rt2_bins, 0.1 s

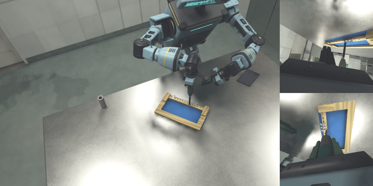R 539 -269 174, 1 0 -100, 73 -69 1, 36. L 474 -139 99, -29 -76 -58, 93 -36 0, 2. Base. Camera 1320 -745 1197, -65 14 -75, 33 93 -12

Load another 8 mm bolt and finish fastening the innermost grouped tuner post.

0 128 128 129 127 128 132 255 128 128 128 128 128 128 254 128 128 128
